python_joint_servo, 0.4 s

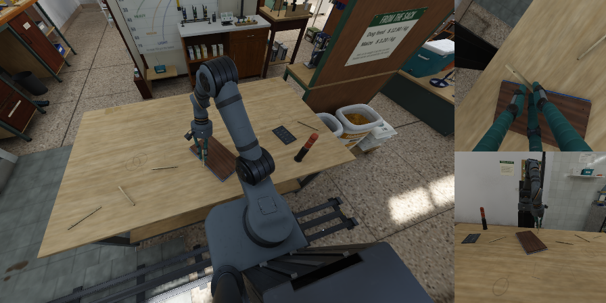R joints 3 -21 37 110 2 60 -1, 457 145 121, -34 14 -93, 19 98 8, 18. Torso joints 745. Base. Camera 8 148 807, 54 -16 -83, -29 -96 0
arm.servo_j([0.050, -0.364, 0.642, 1.917, 0.028, 1.049, -0.021])
arm.gripper.move(0.018)
torso.move(0.745)
base.move(0.000, 0.000, 0.000)

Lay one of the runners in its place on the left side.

arm.servo_j([-0.038, -0.261, 0.665, 1.959, -0.061, 0.688, 0.794])
arm.gripper.move(0.014)
